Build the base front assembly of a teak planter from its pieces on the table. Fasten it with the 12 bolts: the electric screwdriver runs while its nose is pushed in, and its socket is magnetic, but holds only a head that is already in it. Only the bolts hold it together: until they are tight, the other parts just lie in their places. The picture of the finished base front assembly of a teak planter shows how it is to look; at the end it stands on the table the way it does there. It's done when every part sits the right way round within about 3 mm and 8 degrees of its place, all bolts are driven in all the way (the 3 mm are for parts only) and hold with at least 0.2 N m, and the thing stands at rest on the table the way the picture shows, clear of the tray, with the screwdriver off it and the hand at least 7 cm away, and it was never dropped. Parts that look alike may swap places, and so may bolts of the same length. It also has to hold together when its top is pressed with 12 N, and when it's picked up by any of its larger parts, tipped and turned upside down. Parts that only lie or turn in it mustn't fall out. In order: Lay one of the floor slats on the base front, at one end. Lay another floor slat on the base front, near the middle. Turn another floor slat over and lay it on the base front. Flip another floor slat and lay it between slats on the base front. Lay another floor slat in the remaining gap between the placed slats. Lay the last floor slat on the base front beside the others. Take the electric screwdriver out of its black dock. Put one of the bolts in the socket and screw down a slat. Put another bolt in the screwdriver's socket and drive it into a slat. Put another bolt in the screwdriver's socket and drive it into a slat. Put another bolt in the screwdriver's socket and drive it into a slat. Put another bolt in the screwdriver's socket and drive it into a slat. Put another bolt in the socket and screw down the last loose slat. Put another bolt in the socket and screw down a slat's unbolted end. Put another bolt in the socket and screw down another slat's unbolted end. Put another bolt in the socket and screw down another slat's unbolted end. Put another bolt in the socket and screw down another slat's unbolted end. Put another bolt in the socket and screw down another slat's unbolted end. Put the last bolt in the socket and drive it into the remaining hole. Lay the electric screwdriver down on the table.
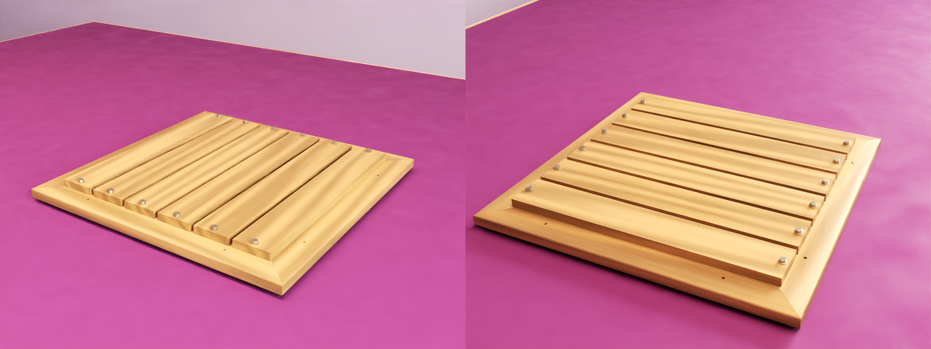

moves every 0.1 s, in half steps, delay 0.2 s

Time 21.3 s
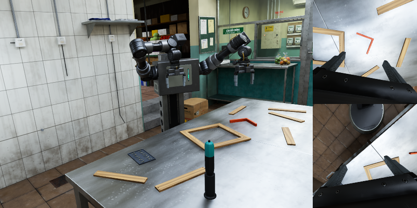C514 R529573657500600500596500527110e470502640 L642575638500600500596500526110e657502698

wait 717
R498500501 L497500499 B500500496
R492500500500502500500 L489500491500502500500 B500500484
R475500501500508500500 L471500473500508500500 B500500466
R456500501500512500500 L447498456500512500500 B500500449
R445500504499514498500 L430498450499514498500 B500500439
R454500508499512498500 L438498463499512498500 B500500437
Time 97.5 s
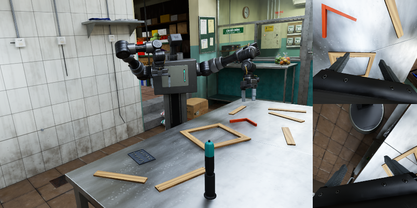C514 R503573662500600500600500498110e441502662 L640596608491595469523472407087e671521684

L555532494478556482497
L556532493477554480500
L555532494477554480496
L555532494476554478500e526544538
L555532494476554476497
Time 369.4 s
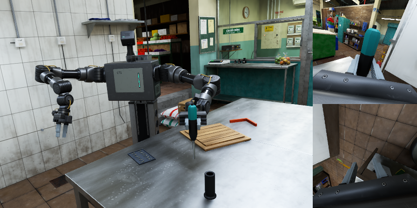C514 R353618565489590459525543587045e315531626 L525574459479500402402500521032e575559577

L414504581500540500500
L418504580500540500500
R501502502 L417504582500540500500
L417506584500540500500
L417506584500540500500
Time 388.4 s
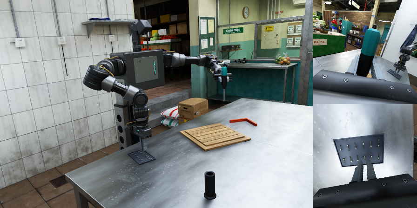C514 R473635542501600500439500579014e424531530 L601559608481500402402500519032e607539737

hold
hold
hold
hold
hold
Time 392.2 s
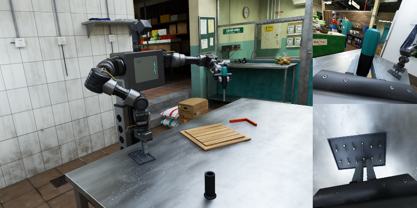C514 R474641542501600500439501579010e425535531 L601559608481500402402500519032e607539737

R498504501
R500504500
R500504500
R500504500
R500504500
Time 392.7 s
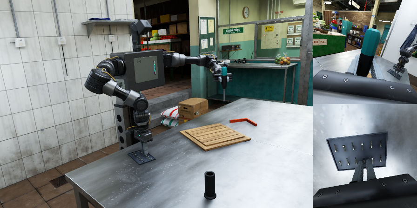C514 R474642542501600500439501579010e426536531 L601559608481500402402500519032e607539737

R498506501
R500500500
hold
R500500500
hold
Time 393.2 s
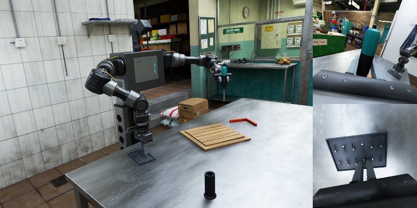C514 R474642542501600500439500579010e426536531 L601559608481500402402500519032e607539737

hold
hold
R498500501500500500497
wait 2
R500500500500500500497
hold
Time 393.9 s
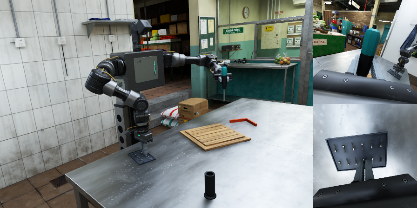C514 R474642542501600500439500579005e426536531 L601559608481500402402500519032e607539737

hold
hold
hold
R500500500500500500505
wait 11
R498496501 L498498501
R498484501 L496500499
R500468500499498498500 L489500497
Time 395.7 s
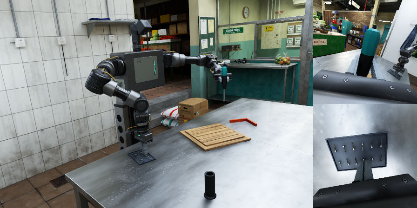C514 R474642542501600500439500579002e426536531 L601559608481500402402500519032e607539737

R506454505499492496500 L484502495
R513450509500486494500 L479502494
R526464515500476487500 L474504491
R534482523500464481500 L469506489
R542494529501454475500 L462508485
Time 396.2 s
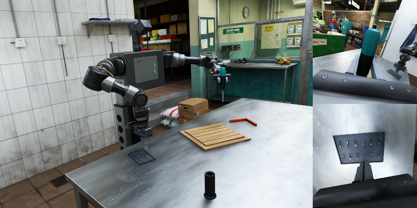C514 R475634543504600500435502576002e423531530 L598559607481500402402500519032e608539736

R549494531499448471500e484506501 L459508483
R552494534497446470500 L457508484e504510478
R555492535495446470500 L457510484
R555492535494446468500 L455506484
R552496534492446467500 L455512484
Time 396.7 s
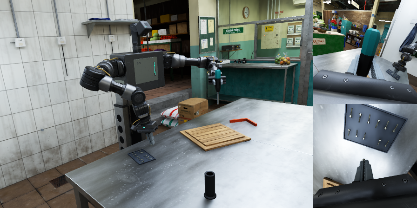C514 R488631551526596505411522540002e419532530 L588562603482500402402500518032e608542730

R552492532489448464500 L455508484
R552492534485448465500 L455508484
R552490534482452464500 L455510484
R552490534480452462500 L457508484
R552492534477454461500 L457508484
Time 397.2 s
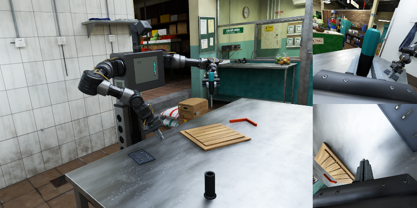C514 R502629560549586514413550494002e417538531 L577565598482500402402500518032e609547724

R552492534477456461500e504530505 L457506484
R550492535476458461500 L455508483
R550492535471460461500 L457510482
R550492535469462459500 L457510484
R550490535468464458500 L455508484
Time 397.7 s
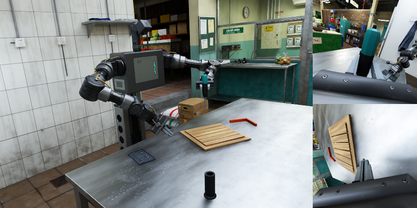C514 R515626568568570521444568452002e418547532 L566567594481500402402500519032e608551715

R550490533466466458500 L455508484
R550490535464468459500 L455508484e492520461
R550488535464470457500e529542512 L457508484
R550488533462474457500 L462508485
R548488533459478456500 L465512488
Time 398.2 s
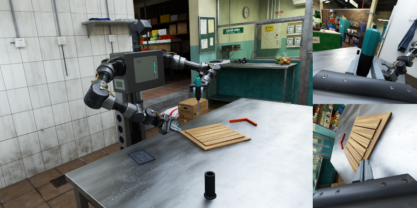C514 R529624577583549526488561421002e423558535 L555570590481500402402500519032e606557706

R549490535459480454500 L470514490
R545490532459482456500 L479514492
R545490530460484458500 L486514494
R540490529465486461500e541536523 L491518499
R535492525471488467500 L496516501
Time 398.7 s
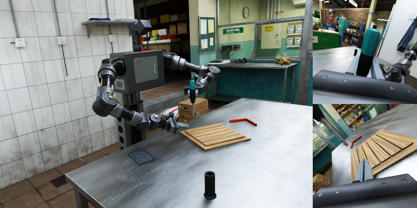C514 R541621585592525529522526406002e432570540 L547574586481500402402500519032e603563700

R524494518478492477500 L500514500
R514496512485496486500 L500512500
R506498506493498492500 L498506501
R501498502
hold
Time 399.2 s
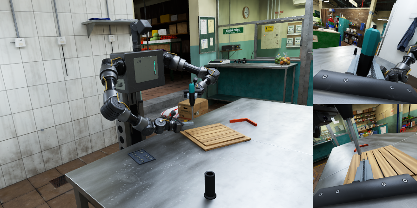C514 R548619590594511533533500406002e438575544 L547578586481500402402500519032e602565700

hold
hold
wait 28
L497502499
L497504497
L497506497
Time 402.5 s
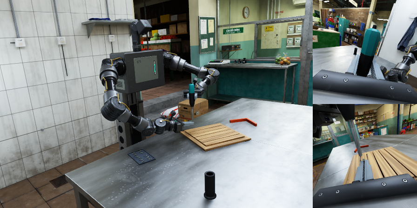C514 R548619590594510533533500406002e438575544 L547578586481500402402500519032e602566700

L497506499
L498508501
L498506501
L500504500
L500502500
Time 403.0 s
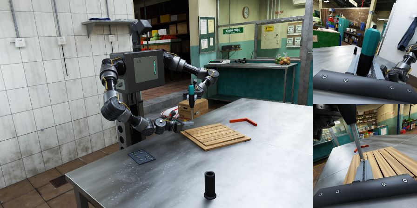C514 R548619590594510533533500406002e438575544 L546580586481500402402500519032e601567700

hold
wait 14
L500496500
L499496498
L501496496
L501500496
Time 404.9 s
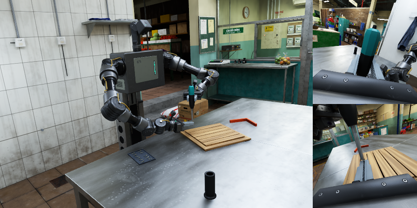C514 R548619590594510533533500406002e438575544 L546580586481500402402500519032e601567700

L500502500
hold
hold
hold
hold
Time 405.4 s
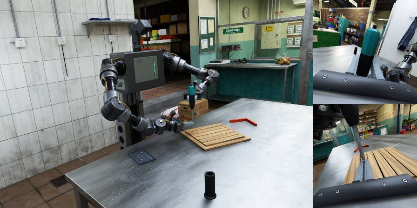C514 R548619590594510533533500406002e438575544 L546581585481500402402500519032e600568700

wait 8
L500500500
L500502500
L500506500
L498508501
L498510501
R501494502499500498500 L498510501
L500510500
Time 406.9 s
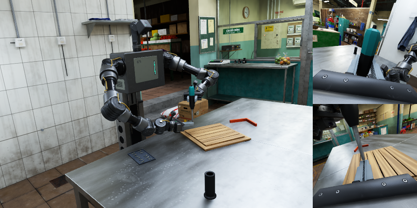C514 R548620590594511533533500406002e438575544 L546582585481500402402500519032e600568700

hold
hold
L498502501
L498498501
L498496501
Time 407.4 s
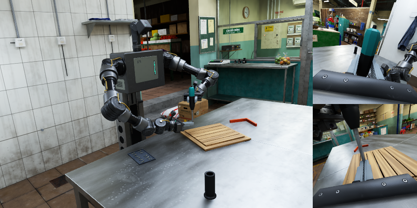C514 R548619590594511533533500406002e438575544 L546582585481500402402500519032e600569700

L500496500
hold
L500498500
hold
hold
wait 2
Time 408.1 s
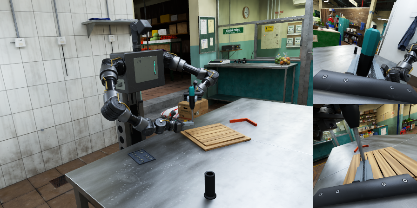C514 R548619590594510533533500406002e438575544 L546582585481500402402500519032e600568700

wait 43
R500500500500500500515
R500500500500500500508
hold
hold
hold
hold
R498500501
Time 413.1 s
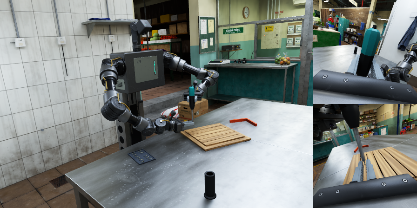C514 R548619590594510533533500406010e438575544 L546582585481500402402500519032e600568700

R486498496 L500490500
R468496491 L501482502e507484496
R445496479497500505500 L506480506
R428498470493500513500 L514486512
R416504457489498526500 L529496520
R407510451485498538500e433406460 L542504529
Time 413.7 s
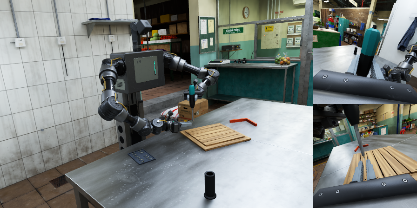C514 R540619587594513532533499406010e429571540 L547579586481500402402500519032e602565701

R405514443479498546500 L555510537
R402516440478498551500e432402475 L564512543
R400516439479498553500 L569512546
R396514440479496553500e443420492 L569512546
R394514441479496553500e453432496 L567512546
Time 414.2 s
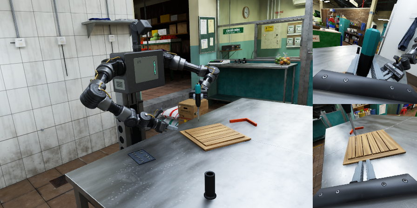C514 R517622573582550528534497406010e411547533 L560581594481500402402500519032e605561715

R393512439479496555500 L567514546e504478555
R393512437477496555500e481442500 L569514546
R396506434477496555500e490456501 L570508543
R390512436479496555500 L567518546e496488549
R392510435481496554500e517460495 L566516545
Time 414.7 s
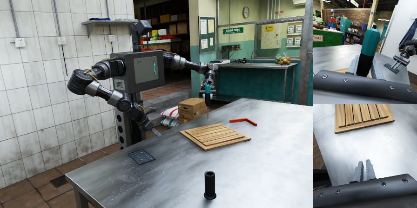C514 R490625558550585518539496408010e402532533 L578584606481500402402500519032e605554729

R400508439480496552500e524470495 L565516543
R409502442481496548500 L562508539
R424516457486498538500 L543520531
R445524465490498528500 L529518520
R469536480493498517500 L513526509
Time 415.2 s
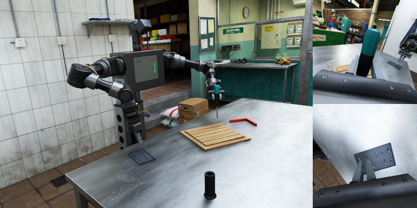C514 R465627543510599504543499410010e405527532 L594589617481500402402500519032e604553739

R487540491 L504524501
R496530499 L500516500
hold
R500500500500500500500 L498498501
L498498501
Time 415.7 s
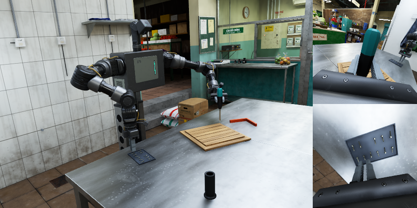C514 R459635540500600500544500410010e409530531 L597594619481500402402500519032e604555738

R500500500
hold
hold
hold
hold
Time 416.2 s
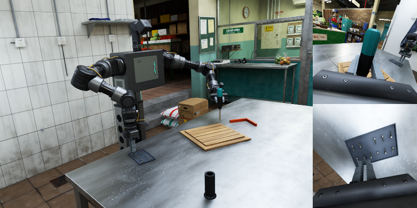C514 R459635540500600500544500410010e409530531 L597594619481500402402500519032e604555738

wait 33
L499500503
L499508504
L500514506
L499514504
L501508502
L500504500
L500502500
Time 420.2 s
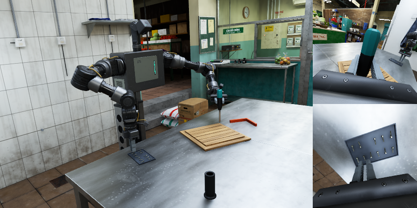C514 R459635540500600500544500410010e409530531 L597597620481500402402500519032e603557738

L498504501
L498504501
hold
hold
hold
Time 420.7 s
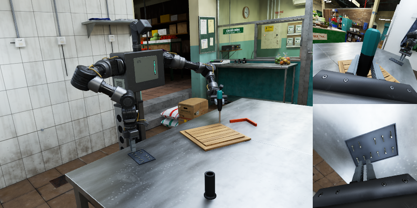C514 R459635540500600500544500410010e409530531 L597598620481500402402500519032e603558738

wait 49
L500500500
L500506500
L500512500
L498514501
L500512500
L501514502
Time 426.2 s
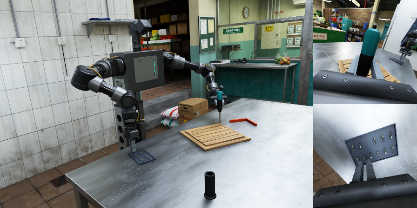C514 R459635540500600500544500410010e409530531 L597600620481500402402500519032e603559737

hold
L500510500
hold
hold
hold
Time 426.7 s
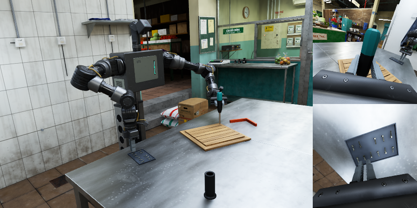C514 R459635540500600500544500410010e409530531 L597601620481500402402500519032e603560737

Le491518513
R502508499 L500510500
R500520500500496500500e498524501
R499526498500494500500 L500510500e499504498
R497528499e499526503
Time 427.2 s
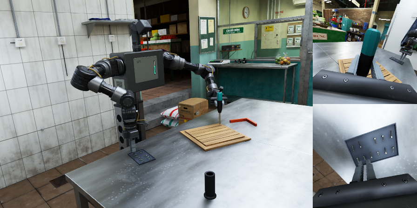C514 R459636540500600500544500410010e409532531 L597601620481500402402500519032e602562738

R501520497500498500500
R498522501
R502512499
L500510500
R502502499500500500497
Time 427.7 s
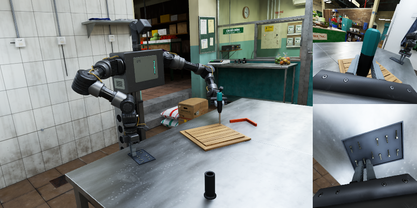C514 R459642540500600500547500412010e410536532 L597601620481500402402500519032e602561738

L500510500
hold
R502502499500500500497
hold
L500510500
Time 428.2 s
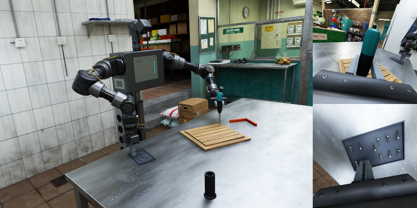C514 R459642540500600500547500412002e410536532 L597601620481499402402500519032e602562738

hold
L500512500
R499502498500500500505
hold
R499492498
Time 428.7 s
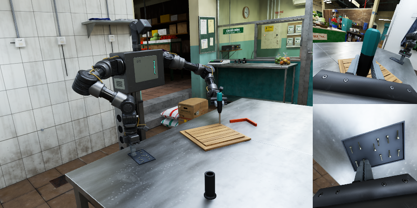C514 R459642540500600500547500412002e410536532 L597602620481500402402500519032e602562738

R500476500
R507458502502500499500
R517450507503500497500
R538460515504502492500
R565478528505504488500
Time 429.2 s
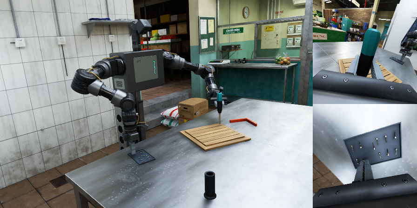C514 R459636540501600500547500412002e408533532 L597602620481500402402500519032e602562738

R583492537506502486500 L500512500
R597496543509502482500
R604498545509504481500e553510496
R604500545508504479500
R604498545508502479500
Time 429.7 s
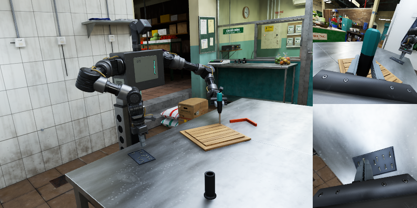C514 R478631549513599506545500410002e419534531 L597602620481500402402500519032e602562738

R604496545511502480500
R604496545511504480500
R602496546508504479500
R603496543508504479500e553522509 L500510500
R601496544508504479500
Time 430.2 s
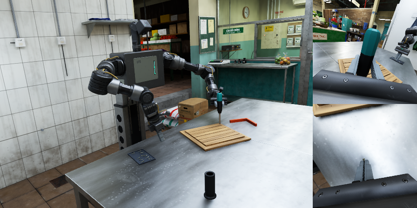C514 R505631561530595513542499409002e433539532 L597602620481500402402500519032e602562738

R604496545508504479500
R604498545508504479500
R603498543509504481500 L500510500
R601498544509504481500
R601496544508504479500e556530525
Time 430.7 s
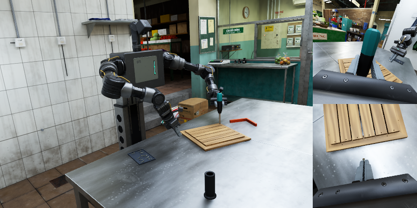C514 R531630573547586518539499408002e448547536 L597602620481500402402500519032e602562738

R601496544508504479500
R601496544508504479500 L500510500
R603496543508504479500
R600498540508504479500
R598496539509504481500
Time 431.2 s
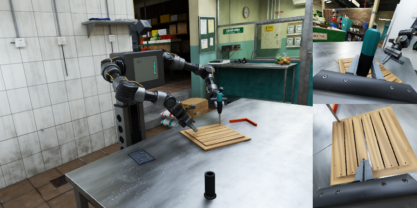C514 R555629583560576523536500407002e460554542 L597602620481500402402500519032e602562738

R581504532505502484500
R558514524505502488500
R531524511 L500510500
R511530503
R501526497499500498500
